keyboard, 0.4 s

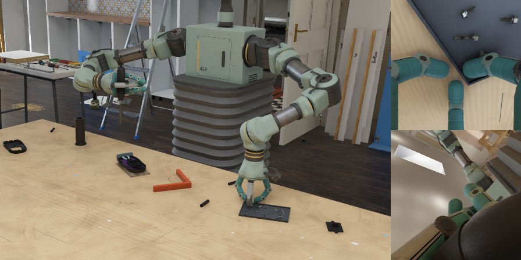R -195 398 1859, 93 0 -36, 36 0 93, 24, tips 0 27 135, 13 12 155, -13 7 154. L 197 687 1487, 0 100 -1, -25 -1 -97, 18, tips 0 17 132, 14 -8 132, -15 -8 132. Base. Camera 689, 1 29 96, 100 -3 0

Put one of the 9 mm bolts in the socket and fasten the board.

R> z5 index -1 0 0 middle -3 2 1 L> f2
